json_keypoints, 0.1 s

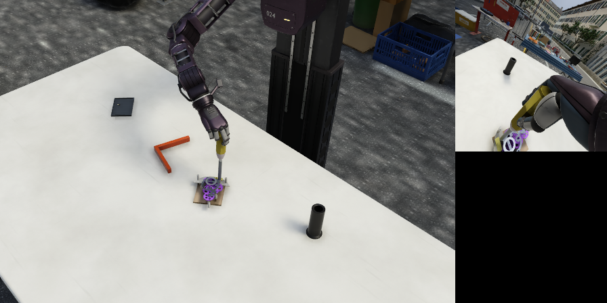R 515 80 201, -9 19 -98, 40 91 14, 20, tips 13 12 104, 20 44 106, 7 47 106, -8 36 47, -18 35 42. Base. Camera 1407 779 1164, -59 -45 -66, -61 79 1
{"arm": {"points": [525.1, 57.7, 318.4, 506.7, 62.1, 198.2, 522.8, 98.7, 203.9], "thumb": [13.0, 12.1, 104.4], "index": [20.4, 43.7, 106.0], "middle": [6.6, 46.7, 105.6], "ring": [-8.3, 36.2, 47.3], "little": [-18.1, 35.1, 42.4]}, "base": [0.0, 0.0, 0.000]}

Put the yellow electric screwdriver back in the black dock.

{"arm": {"points": [545.8, 25.0, 315.0, 522.1, 50.3, 199.4, 532.4, 72.7, 204.9], "thumb": [12.1, 27.3, 101.6], "index": [19.2, 39.8, 104.7], "middle": [4.9, 36.6, 100.7], "ring": [-8.4, 36.1, 47.1], "little": [-17.7, 34.4, 43.2]}, "base": [0.0, -0.1, 0.000]}
